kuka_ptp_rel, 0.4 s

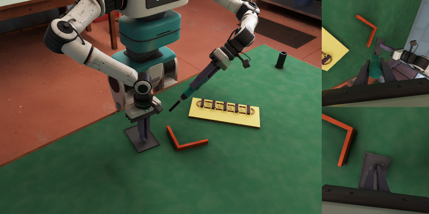R joints 89 58 -124 107 -103 57 59, 392 -306 32, 0 0 -100, -10 -99 0, 9. L joints 67 23 -73 86 -76 68 -117, 428 -76 200, -24 -67 -70, 26 -74 62, 35. Torso joints 409. Base. Camera 1063 -785 854, -59 50 -63, 63 77 1

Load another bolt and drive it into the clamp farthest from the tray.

R: PTP_REL {A1 -0.26, A2 1.29, A3 0.84, A4 0.30, A5 0.03, A6 0.70, A7 -29.37}
R: GRIP(9.5)
L: GRIP(24.2)
